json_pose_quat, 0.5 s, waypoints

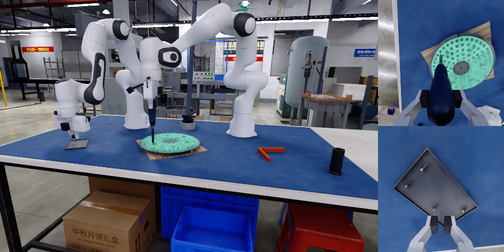R 504 -479 53, -7 2 -100, 17 99 0, 10. L 499 -54 232, 0 0 -100, -97 -25 -1, 36. Camera 1406 326 380, -95 -21 -24, -22 97 1
{"right": {"position": [0.504, -0.479, 0.053], "rotation": [0.037, -0.086, -0.996, -0.005], "gripper": 0.010}, "left": {"position": [0.499, -0.054, 0.232], "rotation": [0.002, -0.790, 0.613, -0.001], "gripper": 0.036}}

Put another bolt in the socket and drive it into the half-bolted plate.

{"right": {"position": [0.502, -0.485, 0.042], "rotation": [-0.002, -0.001, -1.000, 0.000]}, "left": {"position": [0.499, -0.054, 0.233], "rotation": [0.003, -0.793, 0.610, -0.001], "gripper": 0.027}}
